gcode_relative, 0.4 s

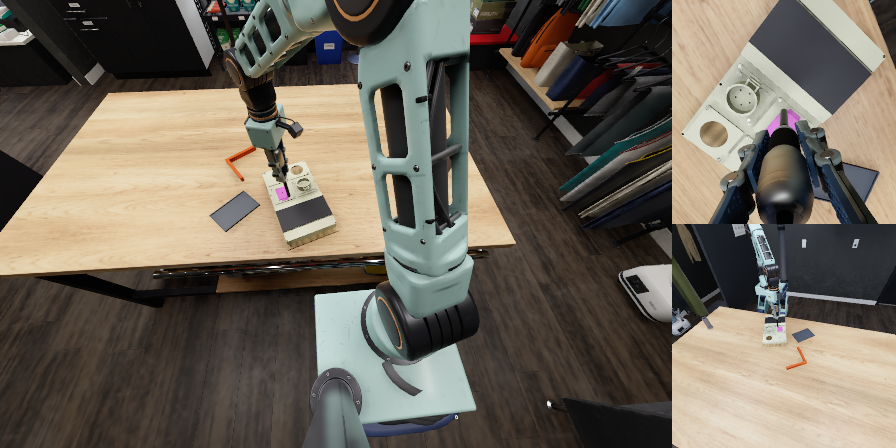R 468 246 931, 0 -1 -100, -96 27 0, 30. Base. Camera -14 128 1427, 50 -5 -87, -9 -100 0

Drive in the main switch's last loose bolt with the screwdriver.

G91 G1 X-0.5 Y22.8 Z-2.0 A-11.8 B0.0 C0.1 S19.3
